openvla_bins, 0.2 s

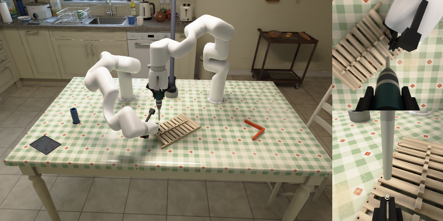R -63 92 1315, 42 -2 91, 88 27 -39, 2. L -40 -87 1241, 0 83 56, -100 -3 4, 34. Camera 891, 1 -82 -57

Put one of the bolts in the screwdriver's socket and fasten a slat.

130 128 135 128 128 128 5 128 128 128 128 128 128 1
